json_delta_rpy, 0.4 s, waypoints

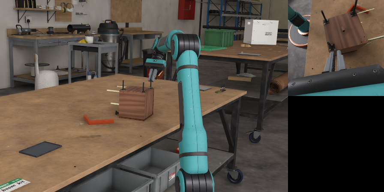R 566 -481 197, -9 58 -81, 99 15 1, 8. Base. Camera -501 1337 555, 51 -83 -21, -85 -53 3

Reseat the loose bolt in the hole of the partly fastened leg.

{"arm": {"position": {"x": 2.8, "y": 8.0, "z": 50.8}, "rotation": {"roll": -8.3, "pitch": -10.9, "yaw": 18.3}, "grip": 0.08}, "base": {"forward": 0.0, "left": 0.2, "turn_left": 0.0}}
